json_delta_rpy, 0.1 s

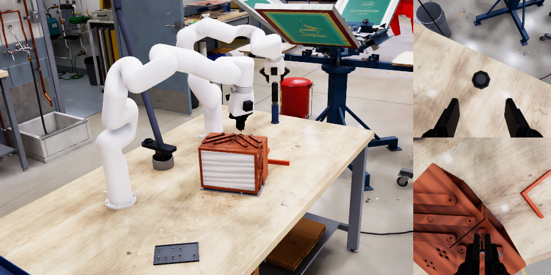R 383 87 253, -14 5 -99, 42 91 -2, 6. L 219 688 270, -22 45 -87, 90 44 0, 62. Camera 1299 -1315 907, -57 73 -39, 80 59 -7

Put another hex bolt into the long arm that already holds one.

{"right": {"position": {"x": -1.3, "y": 0.5, "z": -2.8}, "grip": 0.00}}
